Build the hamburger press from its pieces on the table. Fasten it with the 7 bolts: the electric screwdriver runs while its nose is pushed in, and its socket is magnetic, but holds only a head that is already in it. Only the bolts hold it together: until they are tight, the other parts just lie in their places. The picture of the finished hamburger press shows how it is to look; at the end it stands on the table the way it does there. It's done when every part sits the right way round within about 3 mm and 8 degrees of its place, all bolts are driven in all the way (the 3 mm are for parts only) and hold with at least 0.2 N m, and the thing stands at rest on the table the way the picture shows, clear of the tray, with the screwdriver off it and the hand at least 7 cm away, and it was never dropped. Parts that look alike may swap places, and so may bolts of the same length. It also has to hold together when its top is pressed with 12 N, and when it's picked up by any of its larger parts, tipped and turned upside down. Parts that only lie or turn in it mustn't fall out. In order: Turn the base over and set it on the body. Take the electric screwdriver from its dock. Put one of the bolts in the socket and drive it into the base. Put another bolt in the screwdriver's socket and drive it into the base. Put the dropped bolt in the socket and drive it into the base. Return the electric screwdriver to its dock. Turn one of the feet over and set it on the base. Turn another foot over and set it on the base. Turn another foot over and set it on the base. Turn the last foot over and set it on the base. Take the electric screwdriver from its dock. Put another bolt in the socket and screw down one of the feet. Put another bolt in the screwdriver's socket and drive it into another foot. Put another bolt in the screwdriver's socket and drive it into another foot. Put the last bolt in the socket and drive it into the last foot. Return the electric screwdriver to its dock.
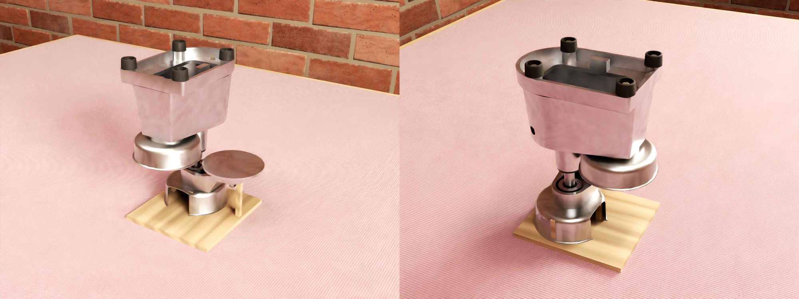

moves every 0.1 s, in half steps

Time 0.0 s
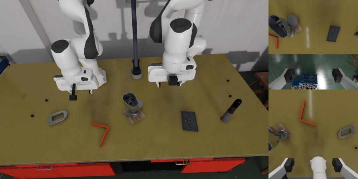C547 R422645380500600499400500497080e412556493 L535625370500600500600500503080e582555479

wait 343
R498502500500500500460
R492506501500504500460
R482514502500508500460
R466530502500514500463
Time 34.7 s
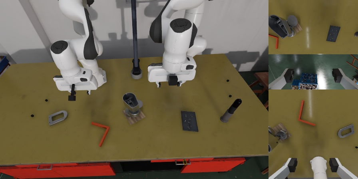C547 R420647380500600499400500500060e412556493 L534625370500600500600500503080e582555479

R448544500500520500500
R434556501500526500500
R425560502500532500500
R421564503500534500500
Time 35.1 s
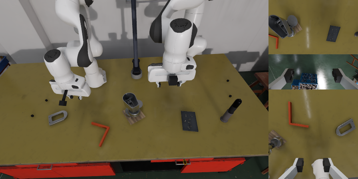C547 R407657380500600500402500518040e412555488 L535625370500600500600500503080e582555479

R419562503498534502500
R421562503498536502500
R421564501500536500500
R423566502500536500500
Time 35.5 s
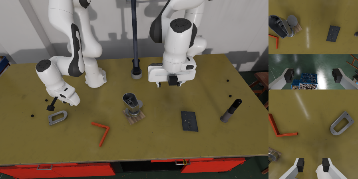C547 R391670381500600500409500543037e409555478 L535625370500600499600500503080e582555479

R424566500500538502500
R424566500498540502500
R424570500498540502500
R426572500500540502500
